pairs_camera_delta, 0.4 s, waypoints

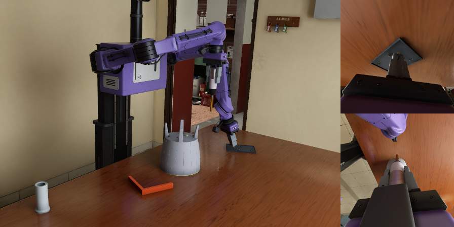R 193 -152 1548, -4 97 25, 80 18 -58, 35. L 322 151 1751, 30 87 39, -45 -23 86, 3. Base. Camera 619, 4 -97 -26

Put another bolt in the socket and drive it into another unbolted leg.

R: position x=-1 y=-2 z=+0 grip=-10 | L: position x=-18 y=-30 z=-30 rotation rx=-24.6 ry=-4.4 rz=+1.7 grip=+3
